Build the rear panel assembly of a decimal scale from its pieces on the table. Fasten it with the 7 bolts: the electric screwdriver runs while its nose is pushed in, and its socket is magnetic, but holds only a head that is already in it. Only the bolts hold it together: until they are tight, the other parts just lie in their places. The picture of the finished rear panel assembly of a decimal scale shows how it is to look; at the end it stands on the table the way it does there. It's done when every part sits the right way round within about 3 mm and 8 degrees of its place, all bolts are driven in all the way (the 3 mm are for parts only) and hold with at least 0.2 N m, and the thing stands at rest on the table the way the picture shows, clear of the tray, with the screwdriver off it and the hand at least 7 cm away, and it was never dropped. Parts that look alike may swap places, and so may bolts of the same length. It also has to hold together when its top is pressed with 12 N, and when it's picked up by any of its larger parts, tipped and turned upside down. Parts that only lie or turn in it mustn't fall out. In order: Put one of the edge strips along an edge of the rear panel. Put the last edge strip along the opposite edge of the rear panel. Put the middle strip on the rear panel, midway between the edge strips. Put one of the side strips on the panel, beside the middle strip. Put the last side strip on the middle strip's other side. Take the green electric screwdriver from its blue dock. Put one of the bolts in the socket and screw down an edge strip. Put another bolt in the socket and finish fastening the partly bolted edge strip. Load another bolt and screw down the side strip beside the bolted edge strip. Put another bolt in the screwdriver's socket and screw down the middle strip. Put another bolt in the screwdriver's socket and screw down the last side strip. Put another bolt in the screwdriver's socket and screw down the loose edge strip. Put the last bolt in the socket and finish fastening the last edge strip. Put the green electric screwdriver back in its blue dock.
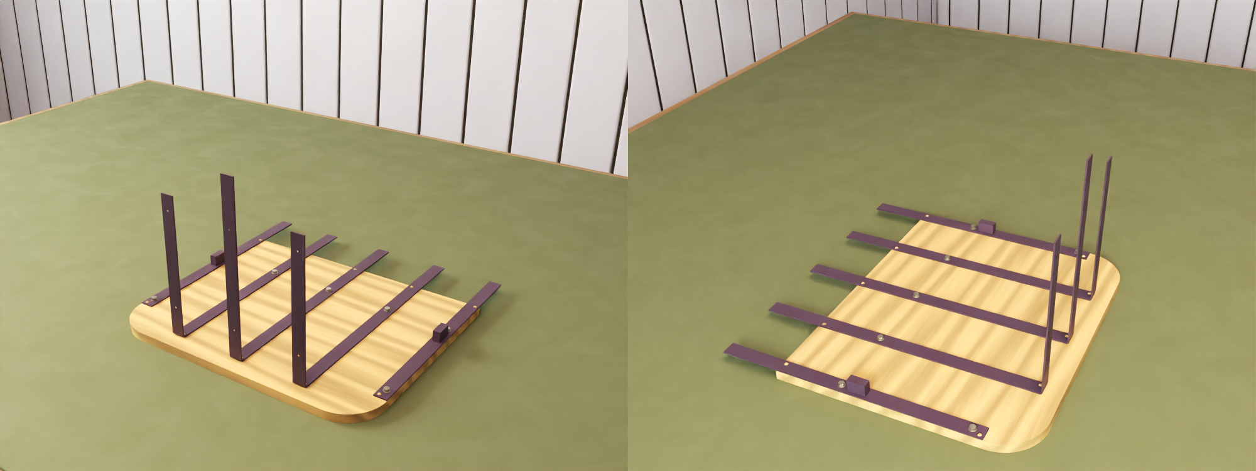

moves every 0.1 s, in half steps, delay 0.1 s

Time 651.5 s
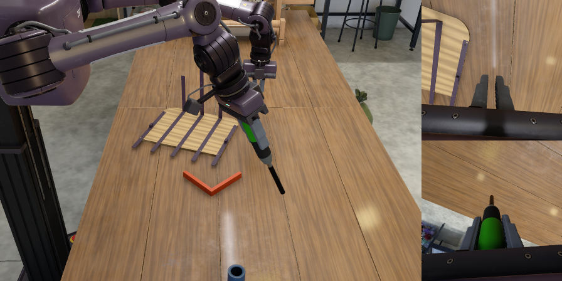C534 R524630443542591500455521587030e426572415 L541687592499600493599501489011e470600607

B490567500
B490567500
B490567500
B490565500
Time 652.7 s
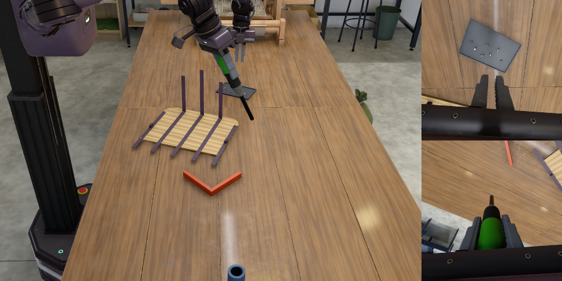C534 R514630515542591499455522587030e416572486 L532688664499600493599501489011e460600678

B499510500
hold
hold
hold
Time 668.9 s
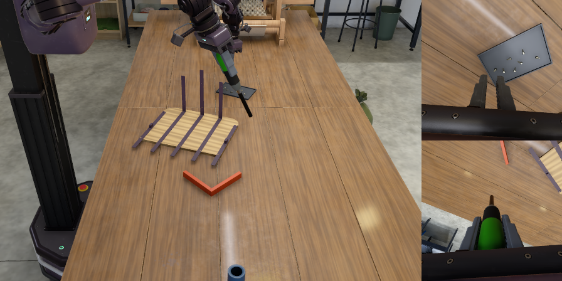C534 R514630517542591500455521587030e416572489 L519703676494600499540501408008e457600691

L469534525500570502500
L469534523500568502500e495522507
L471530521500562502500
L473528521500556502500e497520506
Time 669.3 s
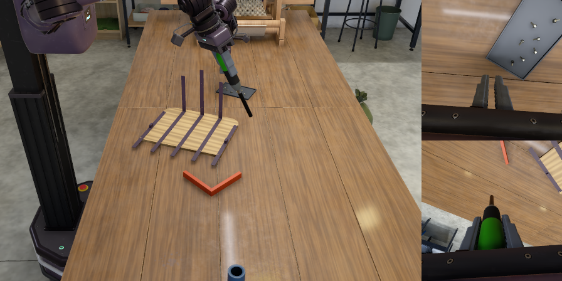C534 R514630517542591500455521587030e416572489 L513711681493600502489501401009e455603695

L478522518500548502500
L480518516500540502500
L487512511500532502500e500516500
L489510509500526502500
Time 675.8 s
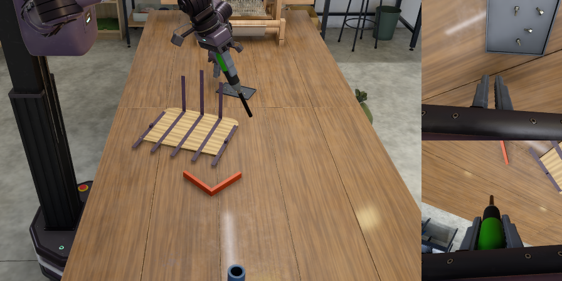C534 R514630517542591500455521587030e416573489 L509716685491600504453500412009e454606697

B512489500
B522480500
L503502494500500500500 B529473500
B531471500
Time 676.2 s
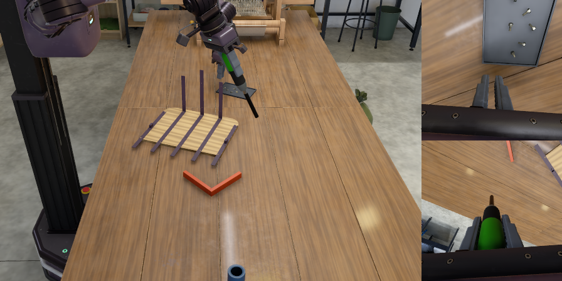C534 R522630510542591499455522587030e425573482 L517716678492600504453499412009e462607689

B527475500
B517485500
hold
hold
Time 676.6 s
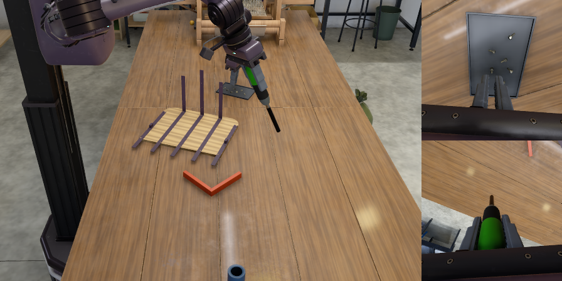C534 R531631500542591500455521587030e432573473 L526716669491600504453500412009e470606683

hold
hold
hold
hold
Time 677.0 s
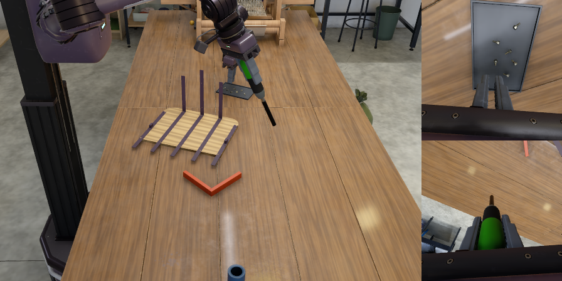C534 R529630503542591500455521587030e432573475 L525716671492600504453499412009e469606683

hold
hold
hold
hold
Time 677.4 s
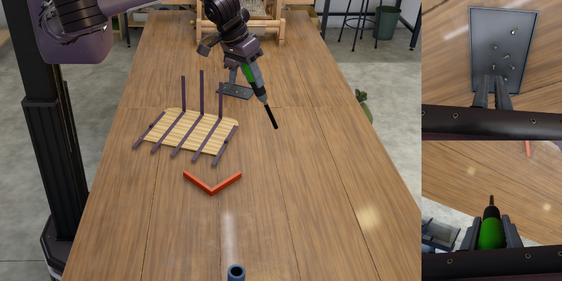C534 R530630502542591500455521587030e432573474 L525716670492600504453500412009e469606683

hold
hold
hold
hold
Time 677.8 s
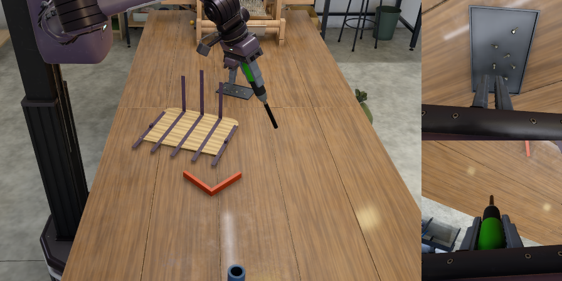C534 R530630502542591500455521587030e432573474 L525716670492600504453500412009e469606683

hold
hold
hold
hold
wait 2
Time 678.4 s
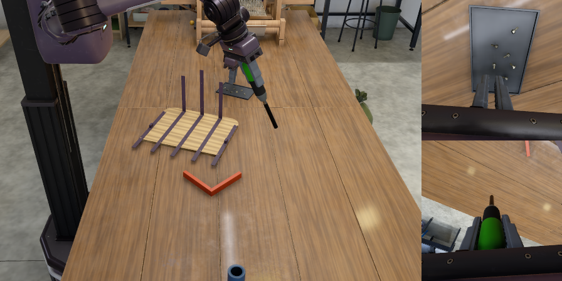C534 R530630502542591500455521587030e432573474 L525716670492600504453500412009e469606683

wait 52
L498500500
L502510496
L505522493e509534475
L501524494
L496520500
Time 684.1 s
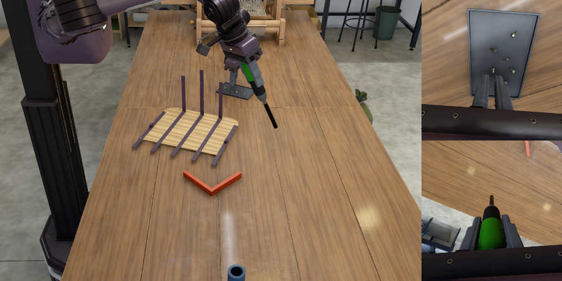C534 R530630502542591500455521587030e432573474 L526719669492600504453499412009e470611680

L496510502
hold
hold
hold
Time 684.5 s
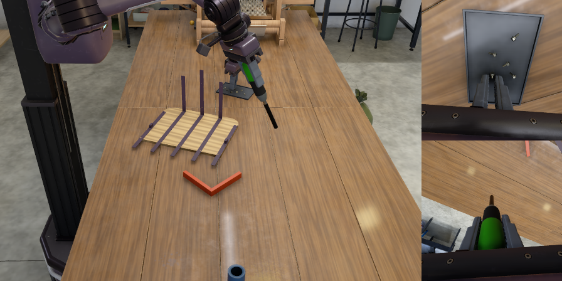C534 R530630502542591500455521587030e432573474 L526722669492600504453500412009e470612680

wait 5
L496500502
L496502502
L496502502
L496502502
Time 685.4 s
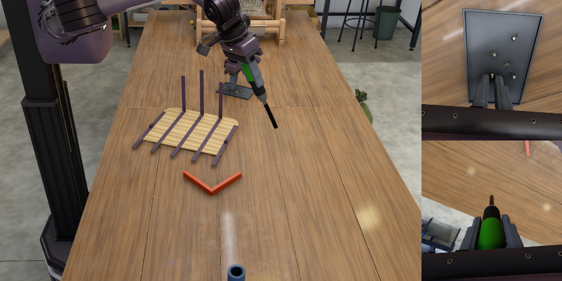C534 R530630502542591500455521587030e432573474 L526722669492600504453500412009e470612680

L496502502
L494502501
L494502501
L496502502
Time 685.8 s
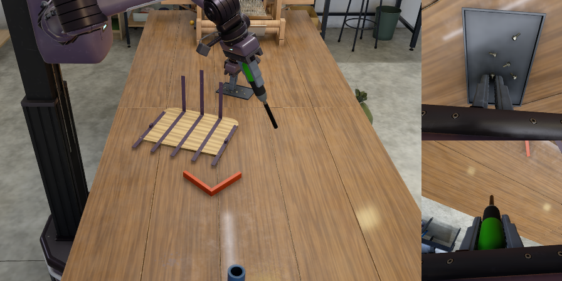C534 R530630502542591500455521587030e432573474 L526723669492600504453500412009e470612680

hold
L494504503
L494506503
L498498502500500500500
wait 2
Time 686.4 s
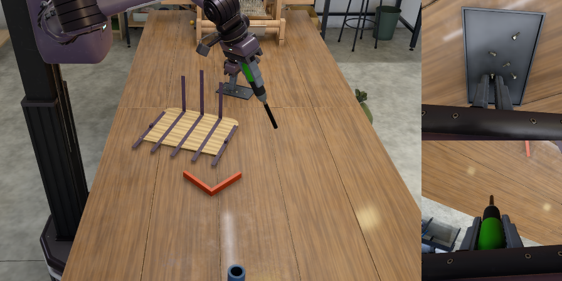C534 R530630502542591500455521587030e432573474 L526723669492600504453500412009e470612680

hold
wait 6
L496498500
L496496500
hold
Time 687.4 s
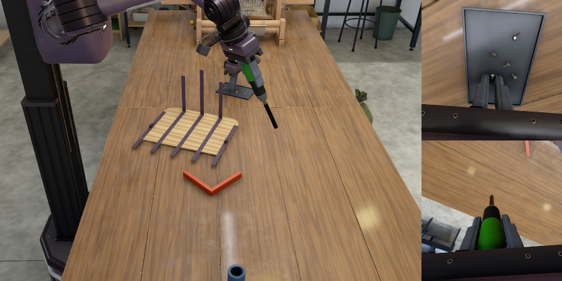C534 R530630502542591500455521587030e432573474 L526723669492600504453500412009e470612680

L496496502
hold
hold
L498498500
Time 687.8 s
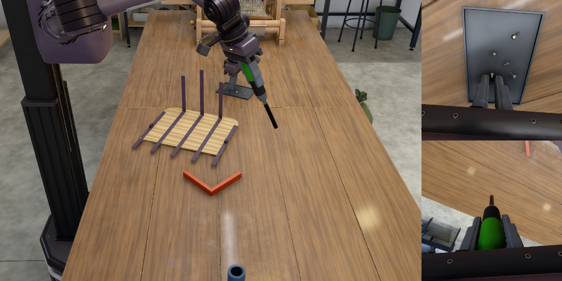C534 R530630502542591500455521587030e432573474 L525722669492600504453500412009e470612681

hold
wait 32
L496502502
L496504504500500500497
hold
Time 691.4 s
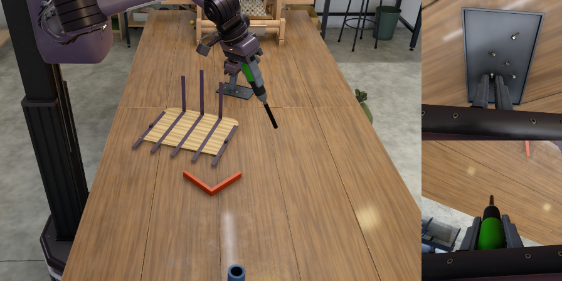C534 R530630502542591500455521587030e432573474 L525723669492600504453500412009e470612680

hold
hold
hold
hold
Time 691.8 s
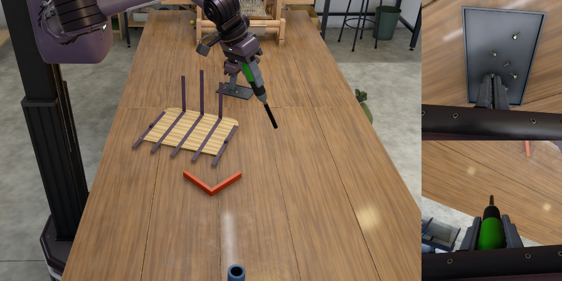C534 R530630502542591500455521587030e432573474 L525723670492600504453500412002e470612680

hold
hold
hold
hold
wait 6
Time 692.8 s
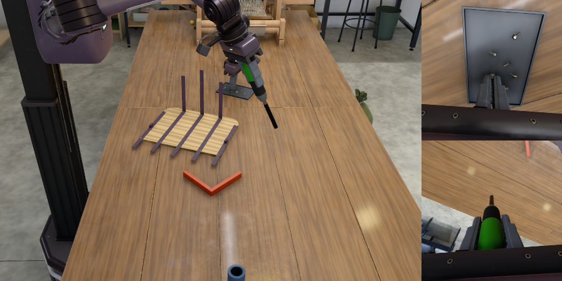C534 R530630502542591500455521587030e432573474 L525723670492600504453500412002e470612680

hold
hold
hold
hold
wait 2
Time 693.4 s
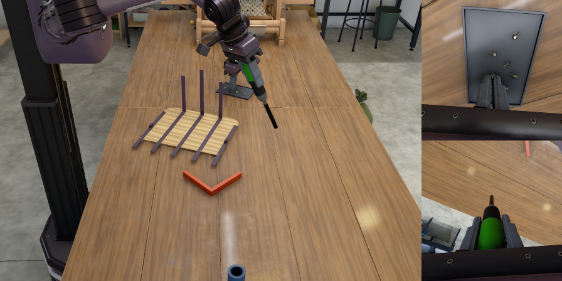C534 R530630502542591500455521587030e432573474 L525723670492600504453500412002e470612680

hold
hold
hold
hold
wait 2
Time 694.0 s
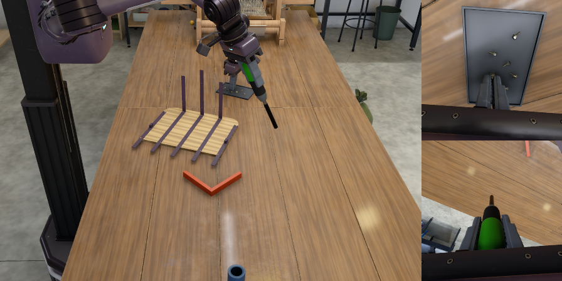C534 R530630502542591500455521587030e432573474 L525723670492600504453500412002e470612680

hold
hold
hold
hold
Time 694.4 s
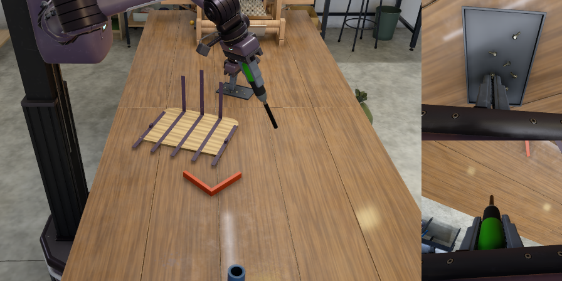C534 R530630502542591500455521587030e432573474 L525723670492600504453500412002e470612680

hold
hold
hold
hold
hold
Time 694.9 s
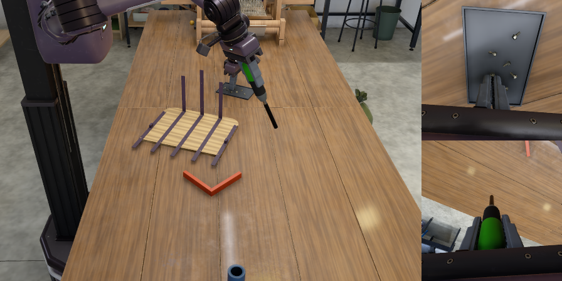C534 R530630502542591500455521587030e432573474 L525723669492600504453500412003e470612680

hold
hold
hold
hold
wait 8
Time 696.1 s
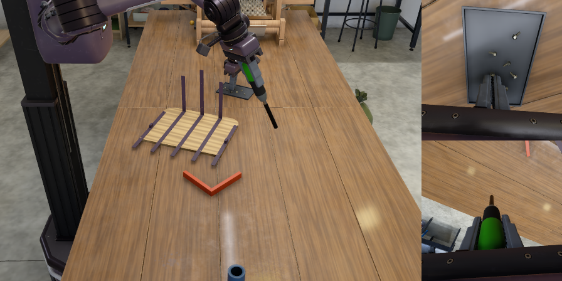C534 R530630502542591500455521587030e432573474 L525723669492600504453500412003e470612680

hold
hold
hold
hold
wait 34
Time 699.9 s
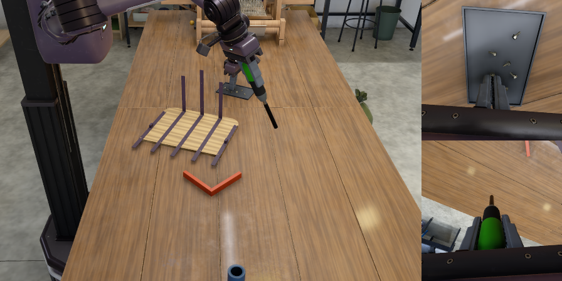C534 R530630502542591500455521587030e432573474 L525723669492600504453500412003e470612680

hold
hold
hold
hold
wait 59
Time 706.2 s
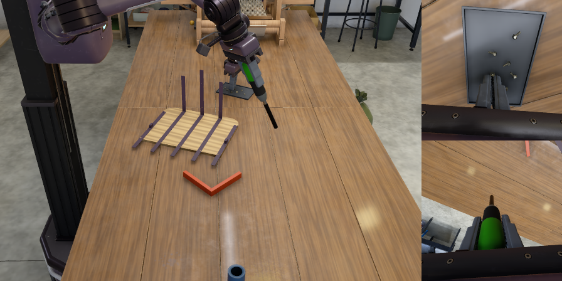C534 R530630502542591500455521587030e432573474 L525723669492600504453500412003e470612680

hold
hold
hold
hold
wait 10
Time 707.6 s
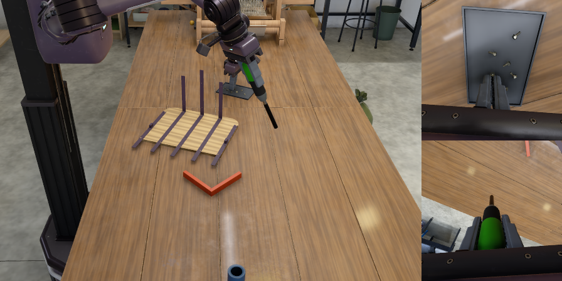C534 R530630502542591500455521587030e432573474 L525723669492600504453500412003e470612680

hold
hold
hold
hold
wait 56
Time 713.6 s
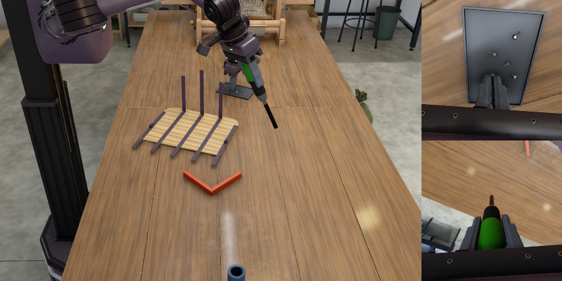C534 R530630502542591500455521587030e432573474 L525723669492600504453500412003e470612680

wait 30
L498488500
L498468500
L500446498500500498500
L503432492503502494500
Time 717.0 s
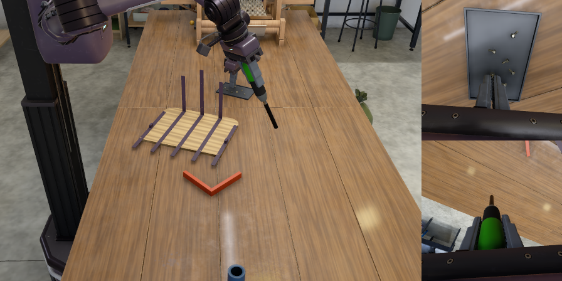C534 R530630502542591500455521587030e432573474 L526717669492600504453500412003e469608683

L508422487505504491500
L510412485507504489500
L512408483507502489500
L514408482509502489500
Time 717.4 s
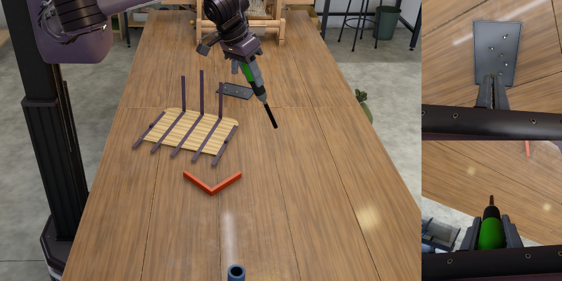C534 R530630502542591500455521587030e432573474 L528698666501600509451508413003e467597688

L517414474510504485500
L521422460508506479500
R495488511498498500500 L525440444509506471500
R490474531498494504500 L529464425509504461500
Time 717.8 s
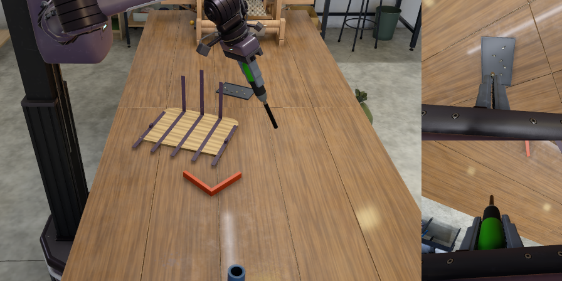C534 R530629503542591500454522586030e432573475 L534682657518597516450523417003e466589687

R488468555495488507500 L526486412505504456500e515494472
R485472579493482507500 L521498410501502458500
R483480595493480509500e531454548 L513500409495500459500
R480490604495480511500 L501496405491498459500
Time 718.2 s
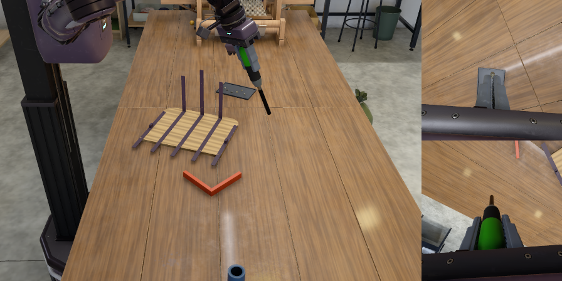C534 R527625518536593500443522579030e438565482 L539680637548586517459539418003e469589681

R477494608495480511500e537460559 L493490407486496460500
R477498608495478511500e535456566 L485484406484496462500
R477498608495478509500e534460572 L478478409480494461500
R477496608495478509500 L470470412478492463500
